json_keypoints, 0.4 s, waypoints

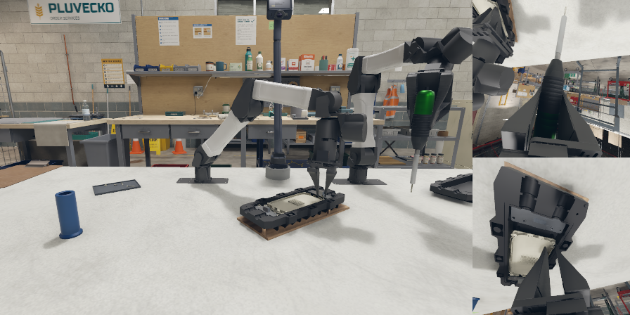R 333 79 56, 24 -10 -97, 39 92 0, 17. L 405 275 254, 61 -56 -57, 68 73 1, 35. Camera 1019 -143 312, -97 -3 -22, -3 100 0
{"right": {"points": [304.5, 91.2, 172.2, 325.6, 62.0, 56.3, 339.8, 95.9, 56.2]}, "left": {"points": [332.2, 342.0, 322.2, 423.7, 295.0, 254.5, 386.1, 254.6, 254.2]}}

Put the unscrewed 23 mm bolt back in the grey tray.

{"right": {"points": [309.9, 99.9, 170.3, 324.6, 67.1, 54.3, 346.0, 97.0, 54.4]}, "left": {"points": [332.4, 341.9, 322.0, 420.3, 291.1, 254.2, 389.6, 258.2, 254.1]}}
